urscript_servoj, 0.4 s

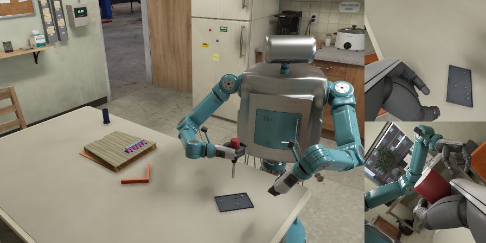R joints 29 41 -27 103 130 -76 15, 347 -106 230, -78 63 -1, 63 78 -8, 0, tips 35 65 102, 20 39 66, 5 39 65. L joints 65 13 -37 75 70 -99 34, 511 36 178, -66 -34 -67, -74 44 50, 14, tips 15 -26 124, 15 -68 125, 7 -44 74. Torso joints 268. Base. Camera 1512 75 899, -84 -34 -43, -36 93 -3
servoj([0.5003, 0.7214, -0.4672, 1.8052, 2.2693, -1.3237, 0.2585]) # right
rq_move(255) # right
set_thumb([0.035, 0.065, 0.102]) # right
set_index([0.020, 0.039, 0.066]) # right
set_middle([0.005, 0.039, 0.065]) # right
servoj([1.1268, 0.2188, -0.6378, 1.3111, 1.2196, -1.7200, 0.5986]) # left
rq_move(217) # left
set_thumb([0.015, -0.026, 0.124]) # left
set_index([0.015, -0.068, 0.125]) # left
set_middle([0.007, -0.044, 0.074]) # left
set_torso([0.268])
set_base([0.000, 0.000, 0.0000])

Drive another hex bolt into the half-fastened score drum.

servoj([0.5000, 0.7247, -0.4659, 1.8108, 2.2662, -1.3202, 0.2592]) # right
set_thumb([0.034, 0.067, 0.101]) # right
set_index([0.021, 0.048, 0.057]) # right
set_middle([0.006, 0.047, 0.058]) # right
servoj([1.1268, 0.2187, -0.6387, 1.3120, 1.2194, -1.7211, 0.5990]) # left
set_thumb([0.015, -0.027, 0.124]) # left
set_middle([0.006, -0.044, 0.074]) # left
set_base([0.004, 0.022, 0.0261])
